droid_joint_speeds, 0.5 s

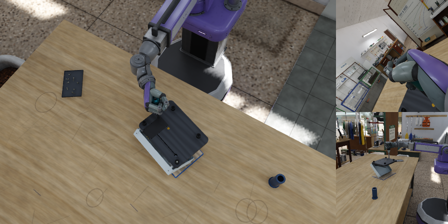R joints -5 95 39 89 -50 1, 670 250 346, -3 100 0, 100 3 6, 0, tips 36 65 102, 18 32 74, 6 29 74, -8 26 69, -20 27 71. Torso joints 545. Base. Camera 1023 477 1300, -33 -22 -92, -53 85 -2

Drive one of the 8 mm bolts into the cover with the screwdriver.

[0.00, -0.01, 0.000, 0.01, 0.00, -0.02, 1.00, 0.000, 0.000, 0.000, 0.000, 0.000, 0.000, 0.000, 0.000, 0.000, 0.000, 0.000, 0.000, 0.000, 0.000, 0.000, 0.000, 0.000, 0.000, 0.000]
